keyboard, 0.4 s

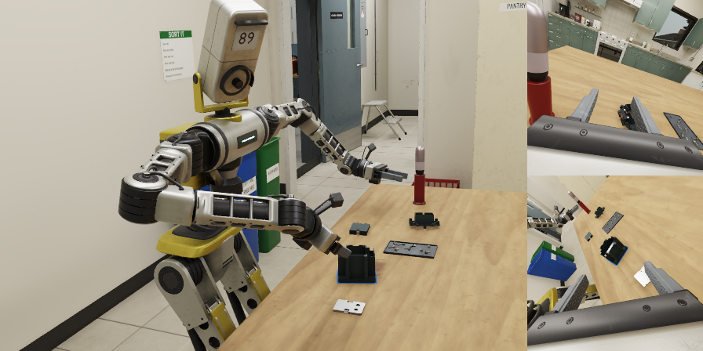R 124 466 1200, 43 53 73, 61 42 -67, 99. L 467 529 1930, 86 15 -49, -48 -11 -87, 58. Base. Camera 667, -1 25 97, 100 6 0

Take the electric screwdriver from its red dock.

L> d22 w77 i3 q19 l7
